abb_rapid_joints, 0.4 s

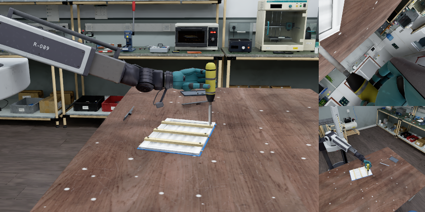R joints -29 68 93 -129 -32 39, 743 245 918, 85 -53 4, 53 84 -7, 27, tips 15 23 122, 20 65 123, 4 64 123, -13 64 120, -28 61 108. Torso joints 645. Base. Camera 666 -953 1165, -8 96 -26, 100 8 0
MoveAbsJ [-29.0,68.3,92.7,-128.6,-31.9,38.8], vmax, fine, tool0;
g_MoveTo 27.1;
Set_thumb [14.9,22.7,121.8];
Set_index [20.4,65.3,122.9];
Set_middle [3.7,64.4,122.7];
Set_ring [-12.5,63.8,120.0];
Set_little [-27.9,61.1,108.0];
Set_torso [645.0];
Set_base [0.0,0.0,0.0];

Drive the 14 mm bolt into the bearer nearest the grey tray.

MoveAbsJ [-29.0,68.0,93.8,-128.9,-32.0,39.2], vmax, fine, tool0;
g_MoveTo 12.4;
Set_thumb [16.9,61.7,104.4];
Set_index [20.5,46.3,116.9];
Set_middle [4.5,49.2,116.5];
Set_ring [-12.2,57.7,118.0];
Set_little [-27.9,60.9,107.9];
Set_base [0.0,-0.1,0.0];
